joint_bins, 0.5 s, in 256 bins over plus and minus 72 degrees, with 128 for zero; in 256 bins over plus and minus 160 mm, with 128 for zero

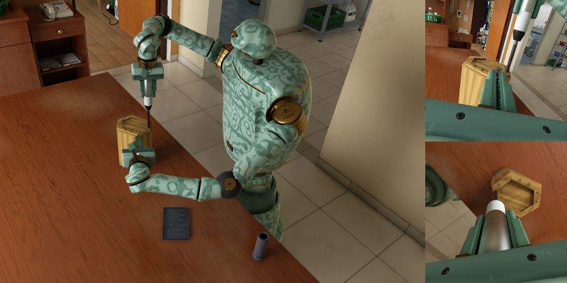R joints 124 30 -92 97 -109 121 -54, 474 -123 357, 0 0 -100, 99 -17 0, 31. L joints 66 19 -52 60 -67 91 -113, 552 4 247, -26 -97 0, -97 26 0, 2. Torso joints 282. Base. Camera 835 1080 1133, -38 -69 -62, -90 42 9

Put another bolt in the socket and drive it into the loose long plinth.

138 125 127 119 131 136 119 0 128 128 128 129 128 127 129 12 128 128 128 128
